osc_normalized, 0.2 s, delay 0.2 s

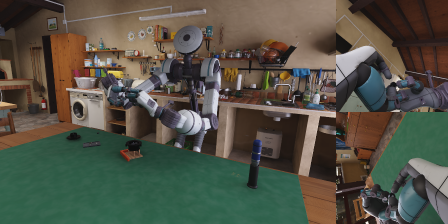R 879 -6 387, 0 100 0, 71 -1 -70, 3, tips 24 41 133, 27 73 136, 9 56 79. L 884 1 389, 0 -100 0, -71 0 -71, 11, tips 24 -35 133, 26 -81 135, 8 -54 93. Base. Camera 1669 665 531, -86 -46 -21, -48 88 2

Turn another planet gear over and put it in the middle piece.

[0.000, 0.000, 0.000, 0.000, 0.000, 0.000, 0.99, 0.000, 0.000, 0.000, 0.000, 0.000, 0.000, 0.000, 0.000, 0.000, -0.001, -0.007, 0.000, 0.000, 0.000, 0.000, 0.81, 0.000, 0.000, 0.000, 0.000, 0.000, 0.000, 0.000, 0.000, 0.000, 0.000, 0.000, 0.000]
